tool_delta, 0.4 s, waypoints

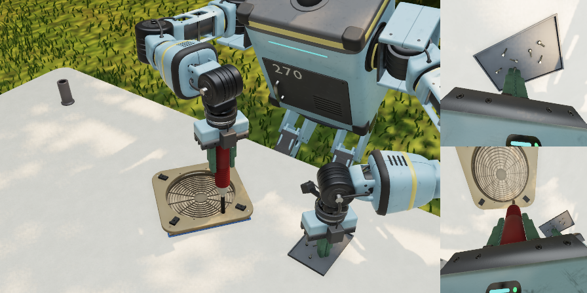R -11 649 785, -1 100 1, 91 0 41, 36. L 222 822 670, 0 100 0, 97 0 23, 2. Base. Camera 837, -1 61 80, 100 2 0

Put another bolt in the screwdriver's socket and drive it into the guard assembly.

R500500503500500500490 L500500500500500500498
